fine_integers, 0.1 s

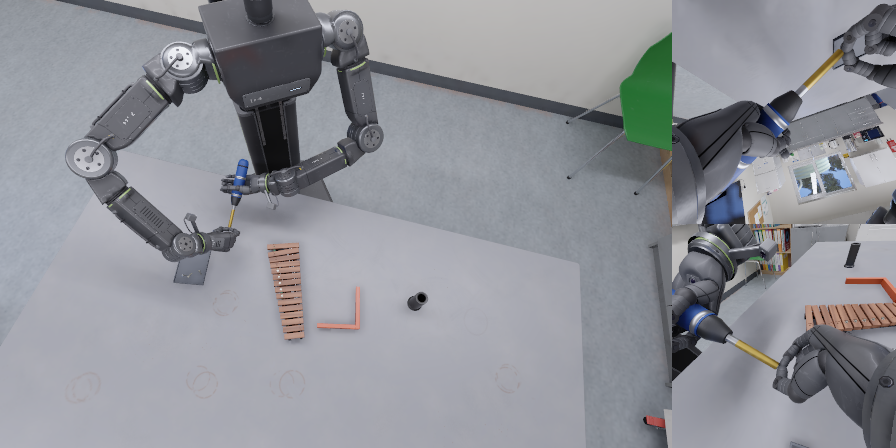R 337 -266 76, -64 22 -74, 50 85 -18, 0, tips 15 34 91, 16 44 92, 6 37 55, -8 35 49, -18 34 44. L 234 -235 162, -25 -90 35, 40 24 89, 0, tips 14 -48 101, 18 -59 104, 4 -34 103, -10 -49 102, -23 -48 90. Base. Camera 851 -162 1137, -35 19 -92, 38 92 5
33720,-26633,7643,-7122,-22895,-340,0,1506,3371,9062,1620,4410,9196,581,3665,5518,-835,3492,4911,-1817,3422,4434,23376,-23478,16161,12267,380,-5184,0,1433,-4773,10080,1844,-5938,10356,419,-3357,10255,-1033,-4904,10238,-2266,-4761,8990,0,0,0

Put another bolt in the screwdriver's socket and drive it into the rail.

33721,-26626,7636,-7125,-22898,-345,0,1536,3662,8841,1649,4070,8973,573,3660,5594,-839,3503,4896,-1794,3425,4427,23032,-23248,16447,12268,394,-5168,0,1279,-5995,9461,1889,-5629,10374,419,-2953,10051,-1033,-4901,10240,-2232,-4717,8979,2,10,6
